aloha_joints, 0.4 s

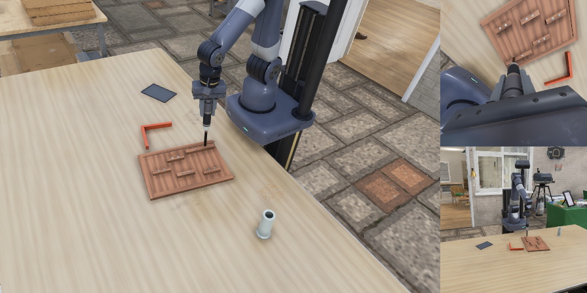R joints -10 11 117 1 51 -60, 346 55 963, 1 1 -100, 94 -34 0, 30. Torso joints 500. Base. Camera 844 817 1641, -44 -59 -68, -84 54 8
[-0.183, 0.200, 2.037, 0.011, 0.896, -1.046, 0.27, 0.500, 0.000, 0.000, 0.000]

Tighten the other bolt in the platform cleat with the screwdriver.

[-0.181, 0.200, 2.034, 0.012, 0.901, -1.047, 0.01, 0.500, 0.000, 0.000, 0.000]
